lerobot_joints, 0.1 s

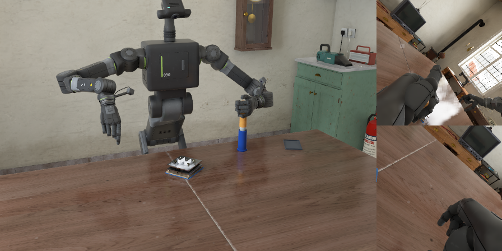R joints 54 71 -51 107 59 -63 35, 500 -367 152, 0 1 -100, 100 2 0, 30, tips 16 16 124, 15 78 125, 6 44 74, -10 40 66, -22 39 59. L joints 16 51 -18 102 137 -46 7, 434 165 228, -24 -97 0, -97 24 -1, 0, tips 54 -100 78, 22 -45 79, 5 -39 75, -12 -42 78, -31 -59 81. Torso joints 277. Base. Camera 1864 -495 671, -90 29 -33, 31 95 -2
{"right_j1.pos": 53.7, "right_j2.pos": 70.9, "right_j3.pos": -51.3, "right_j4.pos": 107.5, "right_j5.pos": 58.9, "right_j6.pos": -62.8, "right_j7.pos": 34.9, "right_grip.pos": 31, "right_thumb_x.pos": 15.6, "right_thumb_y.pos": 15.6, "right_thumb_z.pos": 124.2, "right_index_x.pos": 15.3, "right_index_y.pos": 77.8, "right_index_z.pos": 125.1, "right_middle_x.pos": 6.3, "right_middle_y.pos": 43.8, "right_middle_z.pos": 74.0, "right_ring_x.pos": -9.8, "right_ring_y.pos": 40.5, "right_ring_z.pos": 65.6, "right_little_x.pos": -21.6, "right_little_y.pos": 39.3, "right_little_z.pos": 59.0, "left_j1.pos": 15.9, "left_j2.pos": 51.0, "left_j3.pos": -18.4, "left_j4.pos": 102.1, "left_j5.pos": 137.4, "left_j6.pos": -46.1, "left_j7.pos": 7.2, "left_grip.pos": 0, "left_thumb_x.pos": 54.3, "left_thumb_y.pos": -99.7, "left_thumb_z.pos": 77.5, "left_index_x.pos": 21.6, "left_index_y.pos": -44.7, "left_index_z.pos": 78.6, "left_middle_x.pos": 4.8, "left_middle_y.pos": -39.4, "left_middle_z.pos": 75.2, "left_ring_x.pos": -11.6, "left_ring_y.pos": -42.3, "left_ring_z.pos": 77.7, "left_little_x.pos": -30.8, "left_little_y.pos": -58.7, "left_little_z.pos": 81.4, "t1.pos": 277.4, "forward.pos": 0.0, "left.pos": 0.0, "turn_left.pos": 0.0}

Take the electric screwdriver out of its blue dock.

{"right_j1.pos": 53.6, "right_j2.pos": 70.9, "right_j3.pos": -51.3, "right_j4.pos": 107.5, "right_j5.pos": 58.9, "right_j6.pos": -62.8, "right_j7.pos": 34.9, "right_grip.pos": 32, "right_thumb_x.pos": 15.3, "right_thumb_y.pos": 15.3, "right_thumb_z.pos": 124.2, "right_index_x.pos": 15.0, "right_index_y.pos": 78.0, "right_index_z.pos": 125.2, "right_middle_x.pos": 6.3, "right_middle_y.pos": 44.0, "right_middle_z.pos": 73.6, "right_ring_x.pos": -9.6, "right_ring_y.pos": 40.6, "right_ring_z.pos": 65.0, "right_little_x.pos": -21.5, "right_little_y.pos": 39.7, "right_little_z.pos": 59.3, "left_j1.pos": 16.0, "left_j2.pos": 52.2, "left_j3.pos": -19.1, "left_j4.pos": 102.9, "left_j5.pos": 138.5, "left_j6.pos": -44.9, "left_j7.pos": 7.5, "left_grip.pos": 0, "left_thumb_x.pos": 54.9, "left_thumb_y.pos": -99.5, "left_thumb_z.pos": 77.7, "left_index_x.pos": 21.7, "left_index_y.pos": -44.8, "left_index_z.pos": 75.3, "left_middle_x.pos": 4.9, "left_middle_y.pos": -40.3, "left_middle_z.pos": 71.9, "left_ring_x.pos": -11.6, "left_ring_y.pos": -42.3, "left_ring_z.pos": 75.6, "left_little_x.pos": -30.7, "left_little_y.pos": -58.3, "left_little_z.pos": 80.8, "t1.pos": 277.4, "forward.pos": 0.0, "left.pos": -0.1, "turn_left.pos": 0.0}
